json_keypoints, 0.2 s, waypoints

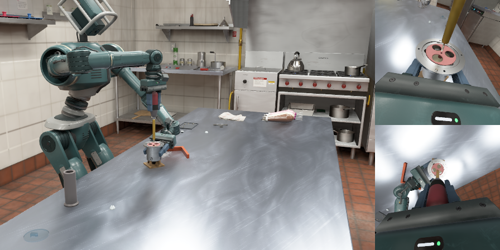R 479 -184 254, 1 -1 -100, -34 -94 1, 35. L 477 -189 60, -8 -95 -30, -100 8 1, 63. Base. Camera 1100 -1589 553, -31 92 -24, 95 32 1
{"right": {"points": [477.4, -182.5, 374.1, 488.3, -157.9, 253.9, 469.3, -209.7, 254.3]}, "left": {"points": [486.4, -75.2, 96.2, 436.0, -186.0, 60.3, 518.5, -192.4, 59.8]}, "base": [0.0, 0.0, 0.000]}

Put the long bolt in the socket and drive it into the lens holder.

{"right": {"points": [477.1, -182.4, 370.4, 481.9, -174.3, 250.4, 475.1, -193.1, 250.5]}, "left": {"points": [486.0, -74.5, 96.0, 440.9, -185.9, 60.4, 513.4, -191.5, 60.4]}, "base": [0.2, 0.3, 0.000]}
